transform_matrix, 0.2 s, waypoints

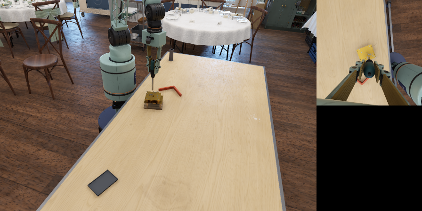R 263 -448 258, -2 -1 -100, -78 63 1, 35. Base. Camera 167 -1661 867, 9 80 -59, 100 -9 2
matrix: -0.629 -0.777 -0.020 0.263 -0.777 0.629 -0.008 -0.448 0.019 0.010 -1.000 0.258; gripper: 0.035
base: 0.000 0.000 0.000

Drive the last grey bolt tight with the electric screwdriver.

matrix: -0.629 -0.777 -0.009 0.265 -0.777 0.629 0.004 -0.446 0.003 0.010 -1.000 0.255; gripper: 0.000
